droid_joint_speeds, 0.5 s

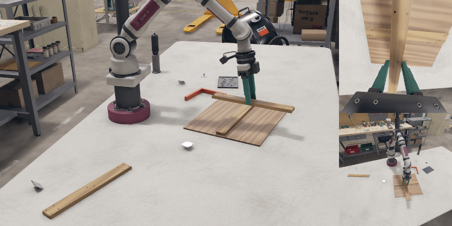R joints -2 37 93 -18 46 8, 480 5 873, 18 -5 -98, 25 97 0, 34. Camera 624 -1317 1419, -30 86 -41, 95 31 -4

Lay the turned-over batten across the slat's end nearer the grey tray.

[-0.47, 0.03, 0.11, -0.10, -0.13, 0.60, 0.99]
